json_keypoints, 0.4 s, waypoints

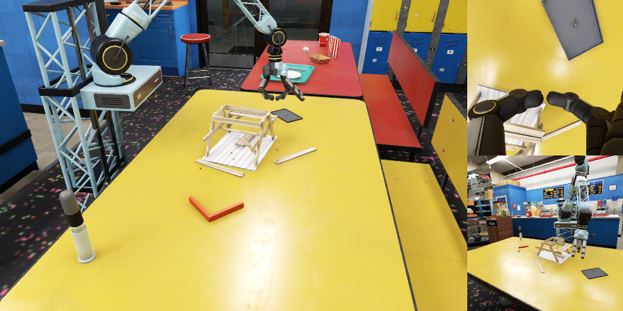R 692 272 129, 4 -11 -99, 100 8 3, 4, tips 0 -15 158, 30 125 157, 0 12 160, -30 123 159. Base. Camera 729 -1325 729, -13 86 -49, 99 14 -1
{"arm": {"points": [687.4, 284.6, 248.1, 680.3, 270.7, 128.5, 704.3, 272.5, 129.3], "thumb": [0.0, -14.9, 157.8], "index": [30.3, 124.6, 157.1], "middle": [0.0, 12.4, 160.3], "ring": [-30.3, 122.5, 159.0]}, "base": [0.0, 0.0, 0.000]}

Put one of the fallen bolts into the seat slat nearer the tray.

{"arm": {"points": [748.0, 397.6, 154.6, 741.5, 377.1, 35.9, 765.0, 379.8, 36.5], "thumb": [0.0, -15.3, 157.9], "index": [30.3, 124.7, 157.4], "middle": [0.0, 12.5, 160.2], "ring": [-30.3, 124.6, 157.0]}, "base": [0.0, 0.1, 0.000]}
